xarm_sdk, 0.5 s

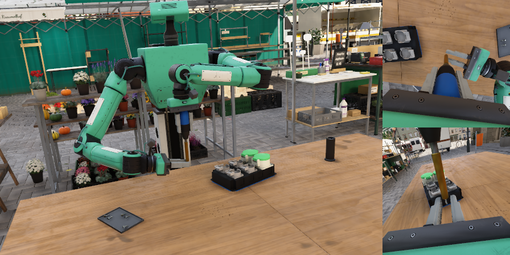R 536 -119 130, 9 98 -16, 100 -9 0, 18. L 539 -111 272, 0 0 -100, -1 -100 0, 36. Base. Camera 1671 -445 600, -92 29 -27, 32 94 -7
right.set_servo_cartesian([536.3, -119.3, 130.4, -178.5, -81.0, 83.4])
right.set_gripper_position(138)
left.set_servo_cartesian([538.8, -111.1, 272.1, -179.9, -0.1, -0.4])
left.set_gripper_position(277)
base.move(0.0, 0.0, 0.0)

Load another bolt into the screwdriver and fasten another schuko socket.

right.set_servo_cartesian([536.7, -136.8, 130.6, -169.7, -80.2, 74.6])
right.set_gripper_position(99)
left.set_servo_cartesian([538.6, -109.7, 290.6, -180.1, -0.2, -0.4])
left.set_gripper_position(0)
base.move(0.0, -0.1, 0.0)
